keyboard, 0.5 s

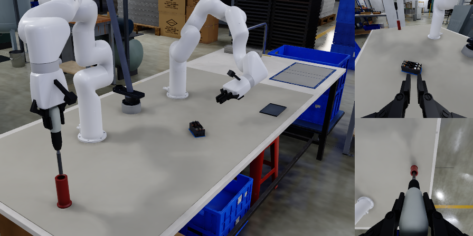R -360 476 1028, 4 100 -2, -57 0 -82, 36. L 223 651 1667, -78 33 -53, -57 0 82, 13. Camera 788, 1 41 91, 100 -2 0

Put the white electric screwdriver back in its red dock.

R> f40 s2 x36
